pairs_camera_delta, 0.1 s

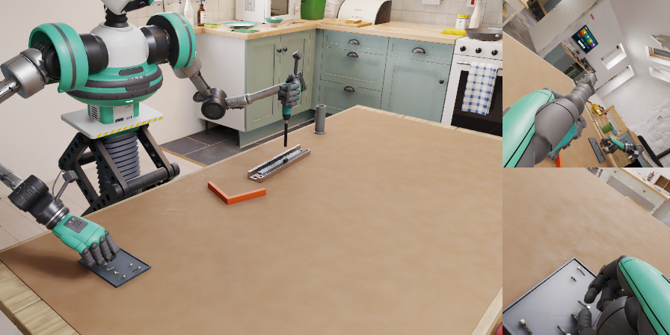R -336 212 1077, 18 83 53, 92 5 -38, 0, tips 18 35 107, 18 59 108, 6 43 74, -10 41 66, -22 39 60. L 70 -249 1519, -82 20 -54, -58 -32 75, 0, tips 65 -96 79, 22 -49 84, 5 -46 83, -11 -41 81, -29 -53 79. Base. Camera 658, 1 -91 -41

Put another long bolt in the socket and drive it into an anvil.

R: position x=+0 y=-18 z=-5 rotation rx=+0.0 ry=-0.2 rz=+0.5 grip=+1 thumb thumb_x=+0 thumb_y=-1 thumb_z=+0 index index_x=+0 index_y=+0 index_z=+0 middle middle_x=+0 middle_y=+0 middle_z=+0 ring ring_x=+0 ring_y=-1 ring_z=-1 little little_x=+0 little_y=+0 little_z=+0 | L: position x=+0 y=-1 z=+0 rotation rx=+0.2 ry=+0.1 rz=-0.3 thumb thumb_x=-1 thumb_y=+0 thumb_z=+0 index index_x=+0 index_y=+0 index_z=-3 middle middle_x=+0 middle_y=+0 middle_z=-4 ring ring_x=+0 ring_y=+0 ring_z=-3 little little_x=+0 little_y=+0 little_z=-1
